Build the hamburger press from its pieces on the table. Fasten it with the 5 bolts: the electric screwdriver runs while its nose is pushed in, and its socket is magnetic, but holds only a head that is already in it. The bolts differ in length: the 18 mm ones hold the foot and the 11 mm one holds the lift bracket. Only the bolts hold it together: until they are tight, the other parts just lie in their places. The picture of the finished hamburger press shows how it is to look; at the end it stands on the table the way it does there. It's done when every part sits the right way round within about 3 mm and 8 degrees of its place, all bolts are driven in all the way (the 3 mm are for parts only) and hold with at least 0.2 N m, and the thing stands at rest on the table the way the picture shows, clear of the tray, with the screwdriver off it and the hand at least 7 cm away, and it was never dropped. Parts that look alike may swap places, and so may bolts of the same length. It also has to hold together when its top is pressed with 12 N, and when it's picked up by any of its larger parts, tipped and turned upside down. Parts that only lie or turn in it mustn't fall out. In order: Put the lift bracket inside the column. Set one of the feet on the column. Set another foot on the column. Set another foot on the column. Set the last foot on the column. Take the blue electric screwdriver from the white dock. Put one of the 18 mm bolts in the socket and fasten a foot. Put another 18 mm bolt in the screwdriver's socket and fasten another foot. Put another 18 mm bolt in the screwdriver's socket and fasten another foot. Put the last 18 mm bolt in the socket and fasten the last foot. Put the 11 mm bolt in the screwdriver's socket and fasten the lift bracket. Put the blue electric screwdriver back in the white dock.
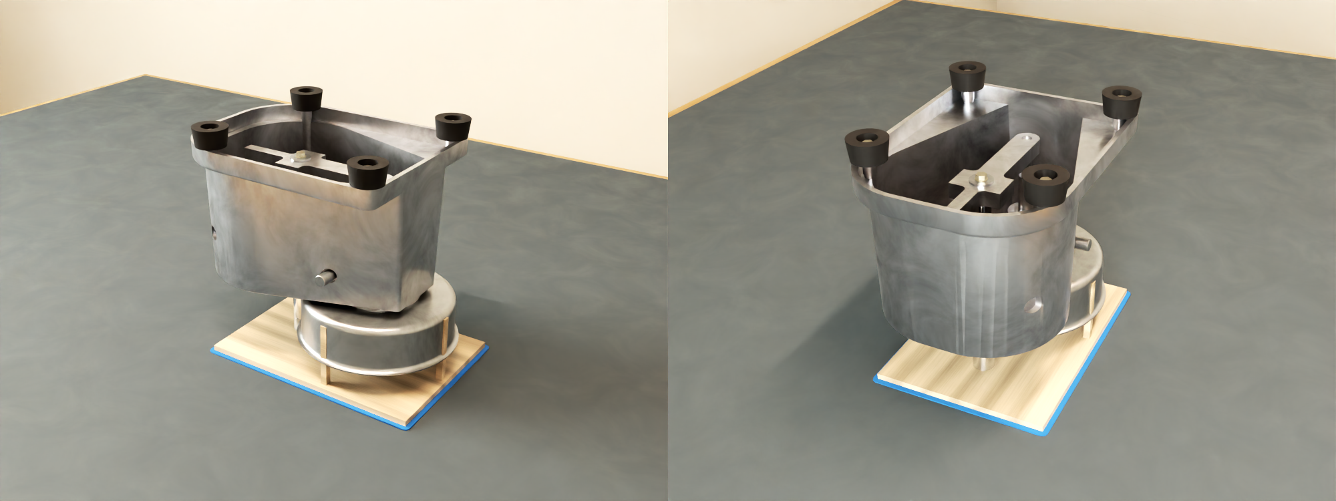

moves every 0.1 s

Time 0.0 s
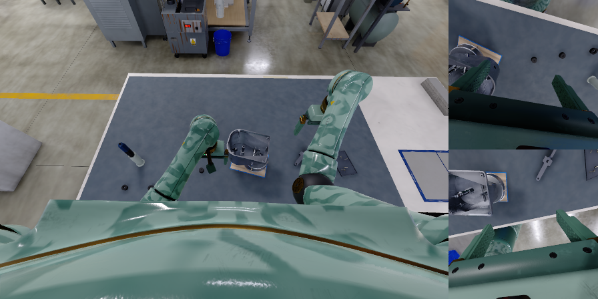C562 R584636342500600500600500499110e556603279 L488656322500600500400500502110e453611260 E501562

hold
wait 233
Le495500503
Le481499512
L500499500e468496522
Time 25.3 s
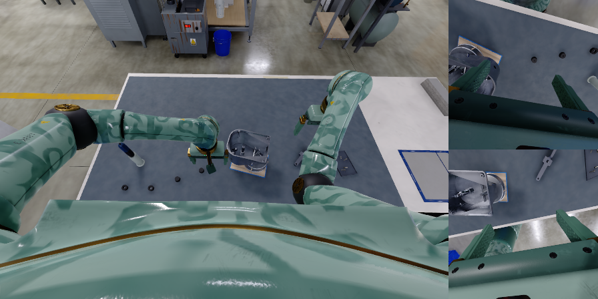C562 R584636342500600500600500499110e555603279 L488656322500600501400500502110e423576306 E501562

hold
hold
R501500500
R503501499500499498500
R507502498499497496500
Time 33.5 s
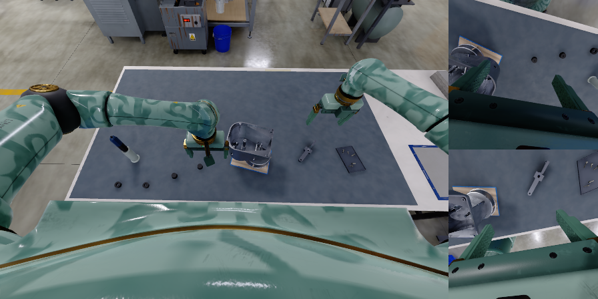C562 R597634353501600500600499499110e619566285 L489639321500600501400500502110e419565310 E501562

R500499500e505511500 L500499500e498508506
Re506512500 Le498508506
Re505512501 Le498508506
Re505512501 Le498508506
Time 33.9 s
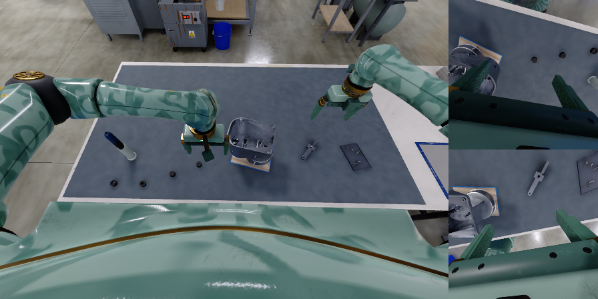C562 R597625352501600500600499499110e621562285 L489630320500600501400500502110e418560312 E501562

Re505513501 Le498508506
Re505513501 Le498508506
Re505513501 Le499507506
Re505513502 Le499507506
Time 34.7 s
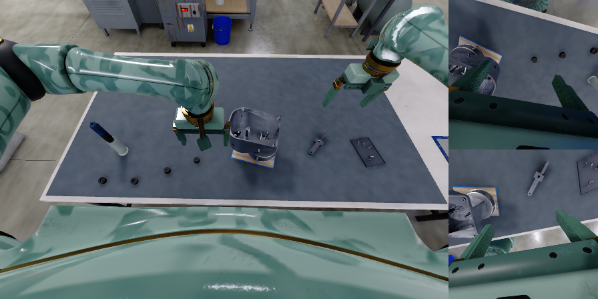C562 R597605349501600500600499499110e625553283 L488610317500600501400500502110e417546314 E501562

Re504513503
Re504513503
Re503512503
Re503512504
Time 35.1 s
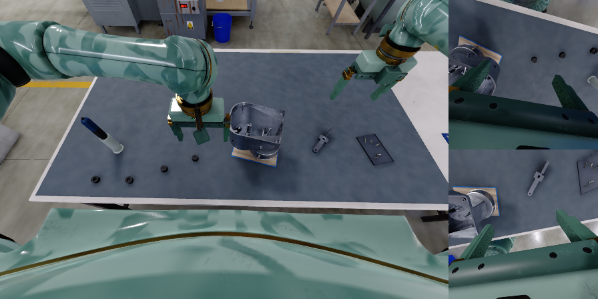C562 R597596348501600500600499499110e627550282 L488601315500600501400500502110e416540314 E501562

Re503511503
Re503511503
Re502510503
Re502509503
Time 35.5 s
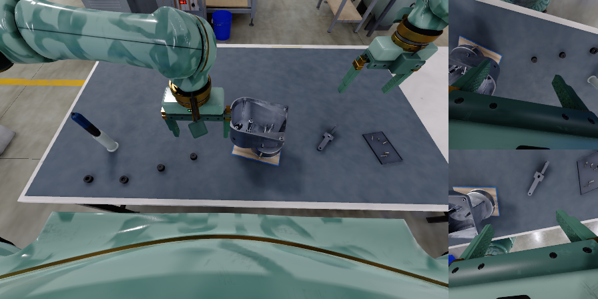C562 R597586345501600500600499499110e628545281 L488591313500600501400500502110e416533314 E501562

Re502509503
L500501499
R500500500e501508503
hold
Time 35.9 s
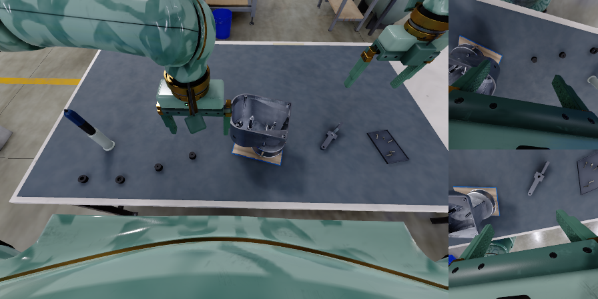C562 R597581343501600500600499499110e628543281 L488586311500600501400500502110e416529313 E501562

Re502508503
R500500500
Re502507502
L500500500
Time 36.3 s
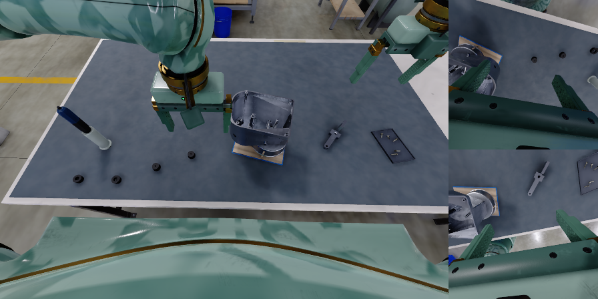C562 R597575341501600500600499499110e629539279 L488580309500600501400500502110e416524312 E501562

hold
hold
Re501505502
hold
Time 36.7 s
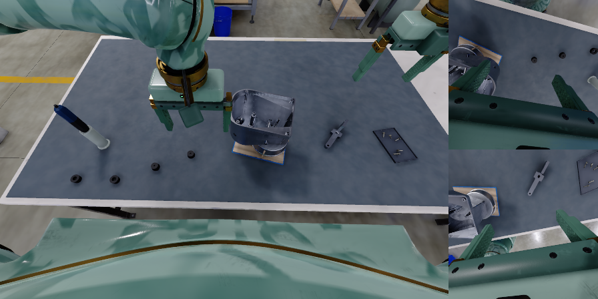C562 R597573341501600500600499499110e629538279 L488578308500600500400500502110e416522312 E501562

hold
hold
hold
hold
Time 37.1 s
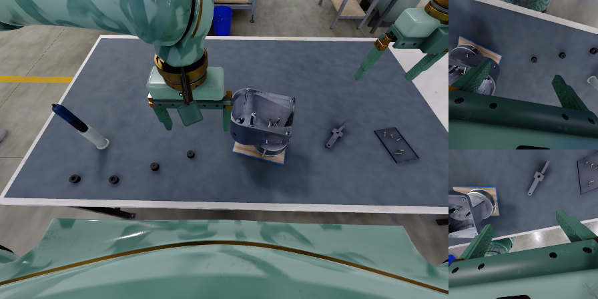C562 R597573341501600500600499499110e629538279 L488578308500600501400500502110e416522312 E501562

hold
hold
hold
hold
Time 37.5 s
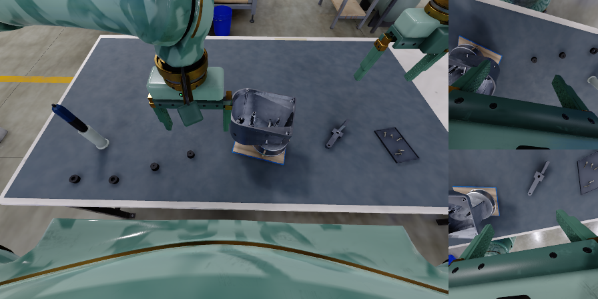C562 R597573340501600500600499499110e629538279 L488578308500600500400500502110e416522312 E501562

hold
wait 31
R500501500
R502505501500501500500
R506510503500502500495
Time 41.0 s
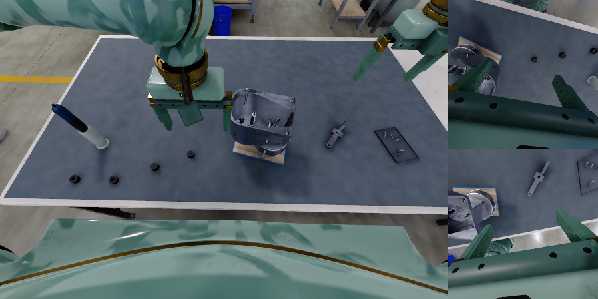C562 R598574341501600500600499498110e629539279 L488578308500600500400500502110e416523312 E501562

R511518506500505500500
R516526509500508500477
R521532512501511500500
R523536514501514500467
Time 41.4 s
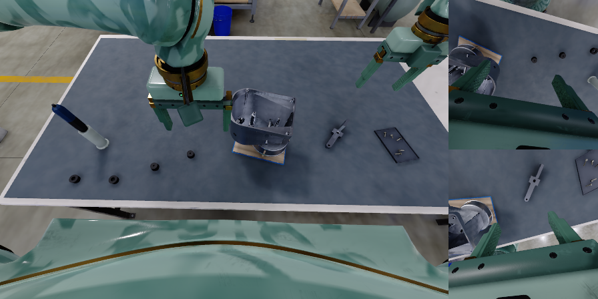C562 R604585345501600499599499487083e629544279 L488578308500600500400500502110e416523312 E501562

R524537514501516500500
R524537515501517500473
R523537514501517500500
R521538513501517500497
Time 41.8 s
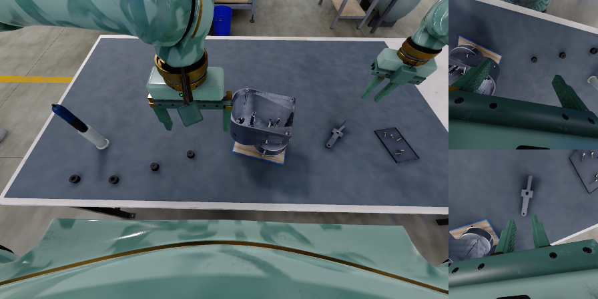C562 R615601351500600499593500463027e626551280 L488578308500600501400500502110e416523312 E501562

R519541512501518500500
R517543511501517499500
R512543509501514499500
R508541506501512499500
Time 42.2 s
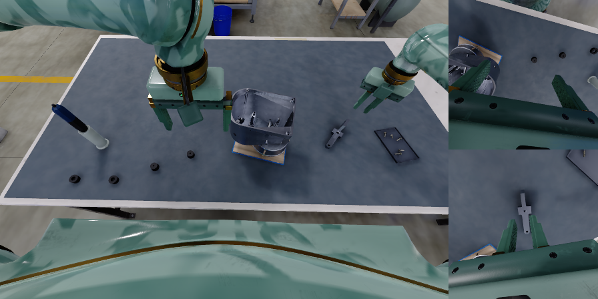C562 R621618356500600499582500443024e621558284 L488578308500600501400500502110e416523312 E501562

R505534503501509500500
R503527502501506500500
R501518500
R499509500
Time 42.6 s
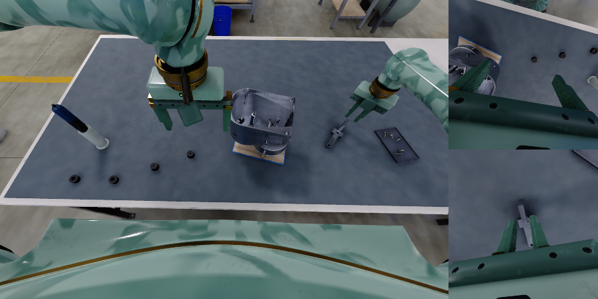C562 R623632357500600499575500434024e617563286 L488578308500600500400500502110e416523312 E501562

R500503499
hold
hold
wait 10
R500500500
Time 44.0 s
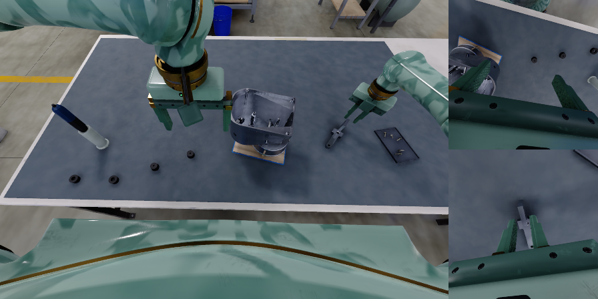C562 R623633357500600500575500434024e617563286 L488578308500600500400500502110e416523312 E501562

R500502500
R500505500
R500511500
R500516501
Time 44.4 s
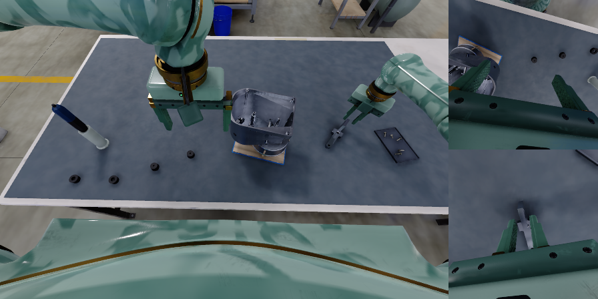C562 R623636357500600500575500434024e616564287 L488578308500600500400500502110e416523312 E501562

R499516501
R500513500
R500509499
R500506499
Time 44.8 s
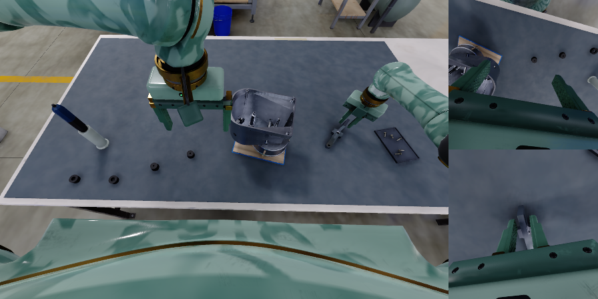C562 R623642357500600500575500434024e613567289 L488578308500600500400500502110e416523312 E501562

R500504500
hold
hold
R500499500500501500476
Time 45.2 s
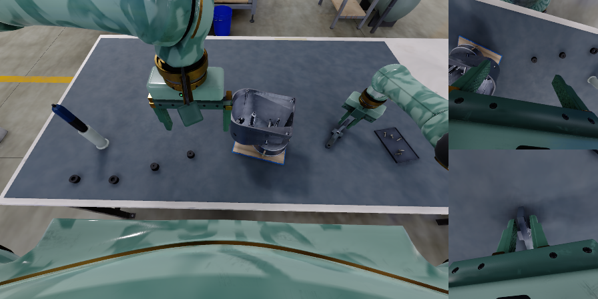C562 R623643357500600500575500434024e612567289 L488578308500600500400500502110e416523312 E501562

hold
hold
hold
hold
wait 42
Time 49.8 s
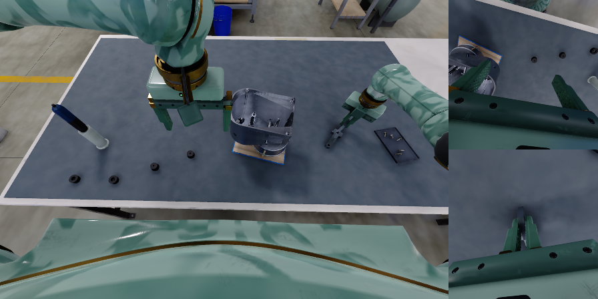C562 R623643357500600500574500433009e612567289 L488578308500600500400500502110e416523312 E501562

R500495499 L499499502499501498500
R500489499 L499498504498502495492
R498478500500499502500 L499498508497503489500
R494468501500497504500 L498497512495505483478
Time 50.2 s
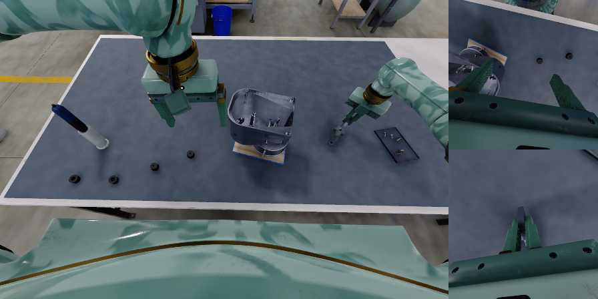C562 R623639357499600500575501434009e614566288 L488577310508600497400509505102e411527310 E501562

R486462499500496507500 L497495514494507476500
R477460496500494510500 L498493515493509471473
R468461494501493513500 L498493515494509468500
R463463494501492515500 L499493514495509467481
